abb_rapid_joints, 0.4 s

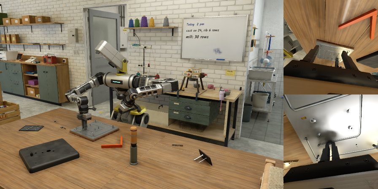R joints 65 22 -74 94 66 -97 75, 438 -57 34, 1 0 -100, 13 99 0, 7. L joints 109 73 -113 115 118 -69 -62, 369 231 144, -7 -46 -88, 99 -12 -1, 74. Torso joints 339. Base. Camera 1572 1087 666, -84 -49 -24, -50 86 0
T_ROB_R: MoveAbsJ [64.7,21.6,-74.4,93.7,66.3,-97.0,74.5], vmax, fine, tool0;
T_ROB_R: g_MoveTo 7.3;
T_ROB_L: MoveAbsJ [109.3,72.5,-113.1,114.9,117.9,-69.3,-61.6], vmax, fine, tool0;
T_ROB_L: g_MoveTo 74.0;
Set_torso [339.1];
Set_base [0.0,0.0,0.0];

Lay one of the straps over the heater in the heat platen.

T_ROB_R: MoveAbsJ [64.5,21.6,-74.5,93.7,66.1,-96.8,74.7], vmax, fine, tool0;
T_ROB_R: g_MoveTo 21.3;
T_ROB_L: MoveAbsJ [109.4,72.5,-113.1,114.9,117.9,-69.4,-61.5], vmax, fine, tool0;
